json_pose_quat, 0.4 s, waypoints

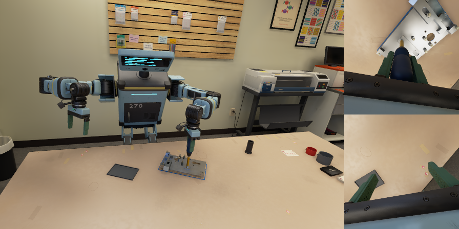R 453 -382 232, 13 -12 -98, -71 -70 0, 110. L 591 196 157, 2 0 -100, -100 -1 -2, 34. Base. Camera 1467 -184 731, -89 27 -38, 26 96 7
{"right": {"position": [0.453, -0.382, 0.232], "rotation": [0.033, 0.919, -0.383, 0.082], "gripper": 0.110}, "left": {"position": [0.591, 0.196, 0.157], "rotation": [0.004, -0.709, 0.705, -0.008], "gripper": 0.034}, "base": [0.000, 0.000, 0.000]}

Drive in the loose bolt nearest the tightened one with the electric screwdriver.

{"left": {"position": [0.591, 0.196, 0.150], "rotation": [0.005, -0.709, 0.705, 0.001], "gripper": 0.000}}
